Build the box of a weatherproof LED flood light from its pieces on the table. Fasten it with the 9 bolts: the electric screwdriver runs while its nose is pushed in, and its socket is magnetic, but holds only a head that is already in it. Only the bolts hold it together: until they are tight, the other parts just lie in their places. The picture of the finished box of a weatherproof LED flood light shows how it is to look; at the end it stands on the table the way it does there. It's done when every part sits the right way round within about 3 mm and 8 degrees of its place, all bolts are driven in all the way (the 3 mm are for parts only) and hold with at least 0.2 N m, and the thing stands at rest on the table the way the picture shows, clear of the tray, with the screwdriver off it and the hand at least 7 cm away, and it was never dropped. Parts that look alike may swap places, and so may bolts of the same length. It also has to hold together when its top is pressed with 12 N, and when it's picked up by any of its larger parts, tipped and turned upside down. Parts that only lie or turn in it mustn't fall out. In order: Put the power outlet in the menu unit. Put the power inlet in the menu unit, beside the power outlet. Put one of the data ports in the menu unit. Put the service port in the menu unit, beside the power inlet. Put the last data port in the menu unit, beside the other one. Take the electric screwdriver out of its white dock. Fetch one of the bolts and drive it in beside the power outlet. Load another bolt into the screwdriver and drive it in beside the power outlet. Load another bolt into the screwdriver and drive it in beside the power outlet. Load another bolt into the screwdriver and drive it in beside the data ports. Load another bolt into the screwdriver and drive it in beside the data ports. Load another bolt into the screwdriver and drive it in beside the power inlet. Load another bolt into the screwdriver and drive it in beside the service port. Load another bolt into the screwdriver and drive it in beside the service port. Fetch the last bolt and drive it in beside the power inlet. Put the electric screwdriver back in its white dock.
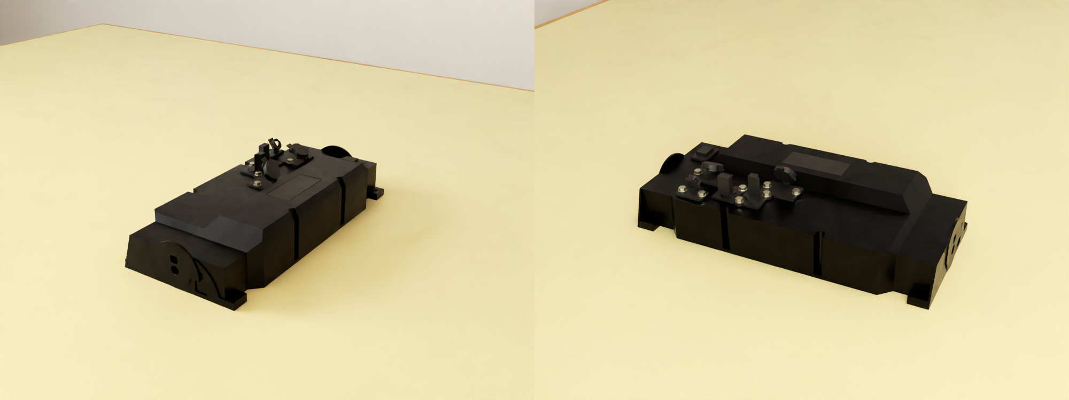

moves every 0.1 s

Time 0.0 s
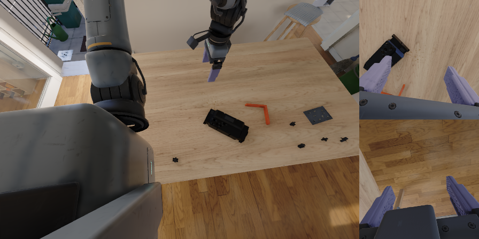C569 R607577156500600500513500401094e534509141 L531598344500600501486499599094e460518363 E582569

hold
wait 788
R500497500 L500497500
R500492500e500492500 L500492500e500492500
R500485500e500484499 L500485500e500485501
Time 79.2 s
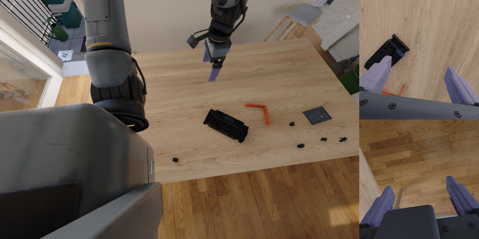C569 R607575156500600500513500401094e534509141 L531597344500600501486499599094e460518363 E582569

R501480500e500478499 L500480500e501479501
R500476500e500475499 L500476500e501475500
R500471500e500471499 L500471500e500470500
R500468500e501467499 L500468500e500467501
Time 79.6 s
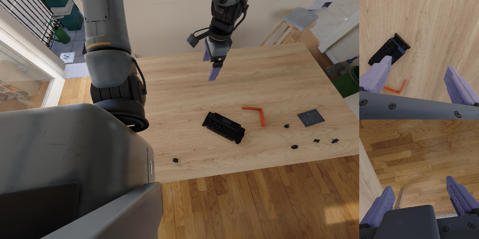C569 R602574154501600500512500401094e528509141 L528596343500600501488499599094e457518362 E582569

R500467500e502463497 L500467500e501464503
R500467500e503461495 L500467500e502462505
R501468500e504459494 L500468500e503462507
R501470500e506458493 L500471500e503463510
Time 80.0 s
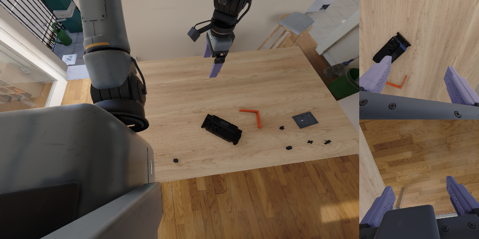C568 R608570155503600500513500401094e533508142 L532592343500600501487499599094e460515360 E582569

R501474500e507460493 L500475500e503465511
R501479499e509464493 L499480500e504469512
R501486499e509469493 L499486500e504475513
R501492499e508477493 L500493500e504482512
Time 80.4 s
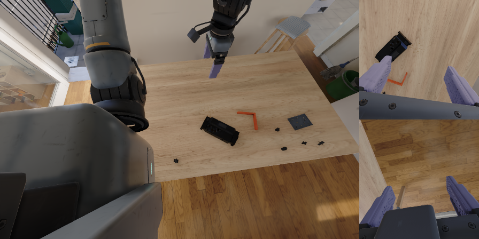C569 R605569158501600500512500401094e530505145 L529591346500600501487499599094e457513364 E582569

Re506485493 Le503489510
R500500500
hold
hold
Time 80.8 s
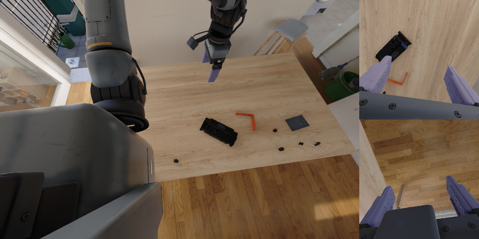C569 R608576156500600500513500401094e535508141 L531597344500600501486499599094e460517363 E582569

hold
hold
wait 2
B500501498
B500504494
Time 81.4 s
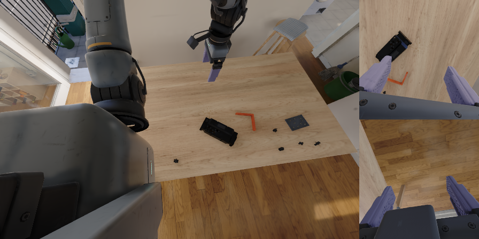C569 R608575156500600500513500401094e535508141 L532597344500600501486499599094e460517363 E582569

B499509487
B499514480
B499519474
B500523467
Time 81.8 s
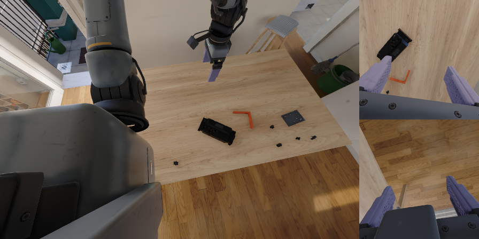C569 R605577155500600500512500401094e533510141 L531599344500600501488499599094e459519363 E582569

B500527461
B499531456
B499534451
B499538445
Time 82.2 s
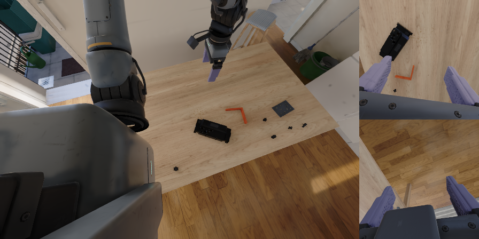C569 R603578157500600500511500401094e532511143 L531600347500600501489499599094e458520365 E582569

B500541440
B500544436
B500547432
B500550428
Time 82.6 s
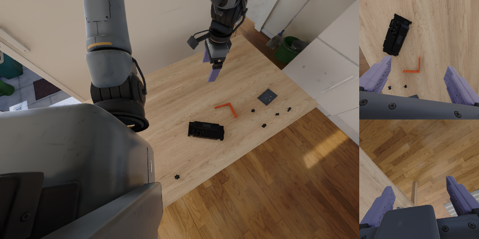C569 R608577155500600500510500400094e538510142 L538599345500600501490499599094e464519364 E582569

B500552425
B500554422
B501555420
B501557419
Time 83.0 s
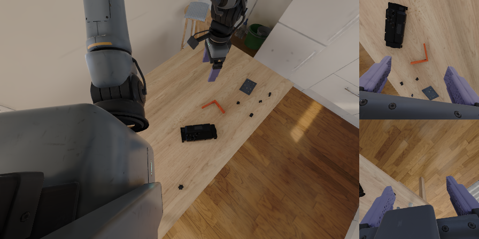C569 R603576151500600500509500400094e533509137 L534598341500600501490499599094e460517360 E582569

B501557418
B501558416
L500500500 B501558416
B500557417
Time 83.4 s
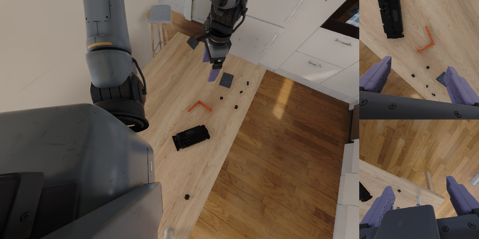C569 R607577154500600500511500401094e537510139 L533599343500600501488499599094e459518360 E582569

B500556418
B501556419
B501555421
B500553423
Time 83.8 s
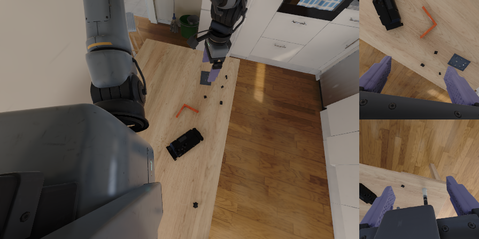C570 R601577151500600500508500400094e530510139 L534599343500600501492499600094e461518363 E582569

B500551426
B500549430
B500546434
B500543438
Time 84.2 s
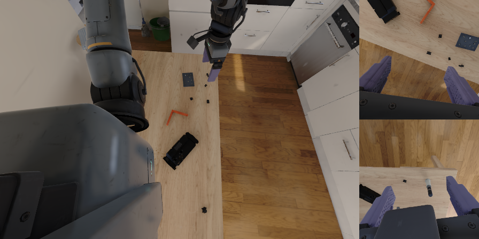C569 R603575154500600500511500401094e532508139 L530597343500600501488499599094e457516361 E582569

B500540442
B499536447
B499533453
B499529458
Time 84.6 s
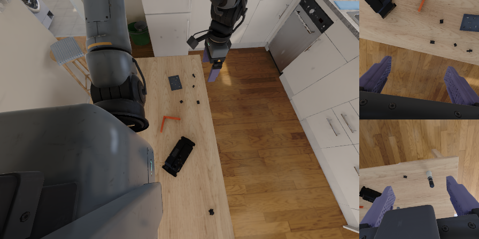C569 R608575156500600500512500401094e536507142 L534596345500600501488499599094e461516364 E582569

B499525464
B499520470
B500516477
B500512483
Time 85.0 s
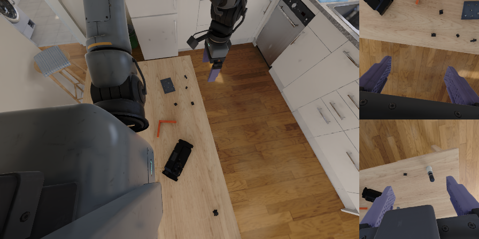C569 R605577154500600500512500401094e532510140 L531599343500600501488499599094e459518363 E582569

B500507489
hold
hold
hold
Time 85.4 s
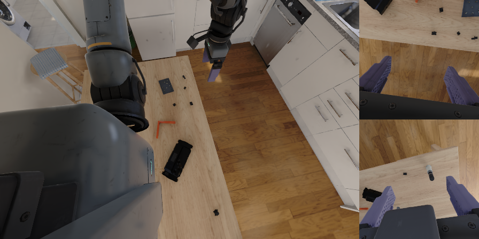C569 R606575154500600500513500401094e533508140 L531597343500600501487499599094e459517362 E582569

hold
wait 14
E497500
E480500
E453500
